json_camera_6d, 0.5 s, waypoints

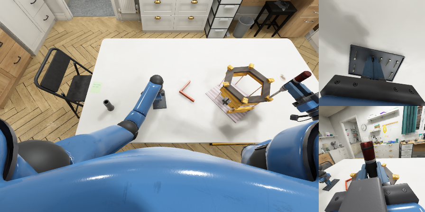R 605 -98 585, -36 -84 40, 93 -32 16, 29. L -15 -41 921, 0 44 90, -13 -89 43, 5. Base. Head 0 64. Camera 826, 0 -44 -90
{"right": {"position": [0.605, -0.098, 0.585], "rotation": [0.003, -0.428, -0.904, 0.934, -0.321, 0.155], "gripper": 0.029}, "left": {"position": [-0.015, -0.041, 0.921], "rotation": [-0.992, 0.116, -0.055, -0.129, -0.892, 0.433], "gripper": 0.005}, "base": [0.000, 0.000, 0.000], "head": [0.001, 1.119]}

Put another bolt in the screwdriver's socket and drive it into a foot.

{"right": {"position": [0.605, -0.098, 0.587], "rotation": [0.000, -0.432, -0.902, 0.934, -0.323, 0.155], "gripper": 0.000}, "left": {"position": [-0.017, -0.040, 0.922], "rotation": [-0.992, 0.116, -0.057, -0.129, -0.892, 0.434], "gripper": 0.000}, "base": [0.000, 0.000, 0.000], "head": [0.004, 1.119]}
